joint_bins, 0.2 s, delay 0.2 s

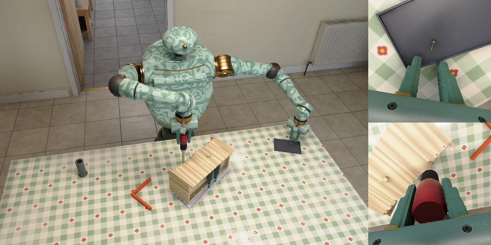R joints 126 15 -105 82 -97 105 29, 518 -52 327, 2 0 -100, 1 -100 0, 36. L joints -26 75 22 84 -127 89 -92, 325 626 37, 0 -1 -100, -81 -58 0, 25. Torso joints 284. Base. Camera 1487 -243 1318, -73 14 -67, 18 98 1

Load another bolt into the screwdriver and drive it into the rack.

128 128 128 128 128 128 128 0 138 128 114 126 129 124 130 21 128 128 128 128
